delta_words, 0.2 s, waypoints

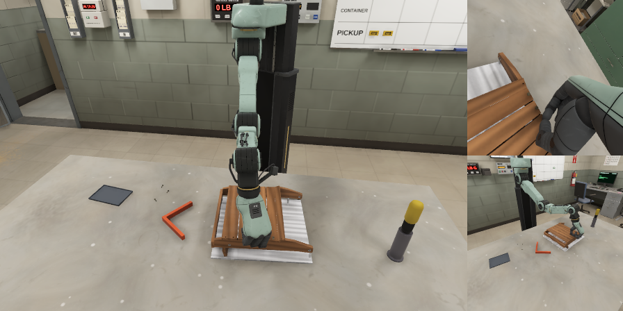R 50 682 621, -17 94 28, 32 32 -89, 0, tips 23 45 129, 25 63 130, 9 52 84, -13 50 75. Base. Camera 768, -1 53 85, 100 1 0

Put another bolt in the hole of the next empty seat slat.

R down 1 near 1 tipaway 0t501502500i500501500m500500500r500500500 B500500500
